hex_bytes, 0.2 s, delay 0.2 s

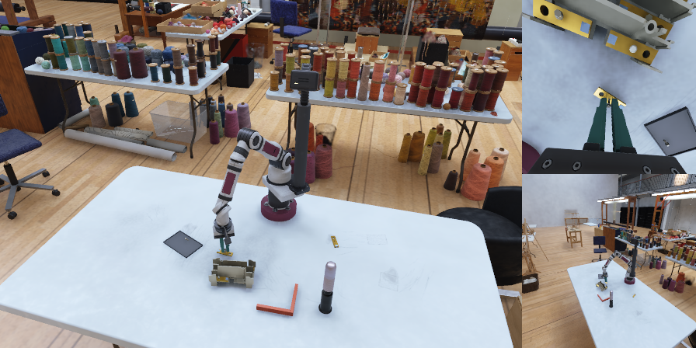R -151 1146 1179, -1 99 16, -98 2 -19, 8. Camera 1174, 0 55 84, 100 0 0

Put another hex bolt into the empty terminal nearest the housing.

8117FF8038057297FFFF5
